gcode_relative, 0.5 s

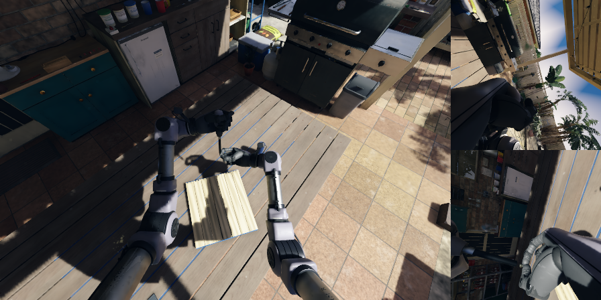R 551 26 1000, -25 96 15, 75 29 -59, 0, tips 16 41 107, 21 52 109, 5 44 66, -12 42 59, -27 39 53. L 584 -29 1193, -47 -84 28, -82 53 21, 0, tips 35 -63 103, 21 -37 69, 5 -36 68, -11 -33 63, -26 -33 57. Base. Head 0 60. Camera 227 0 1619, 50 0 -87, 0 -100 0

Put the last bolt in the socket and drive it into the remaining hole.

T1 G91 G1 X1.8 Y-0.3 Z5.0
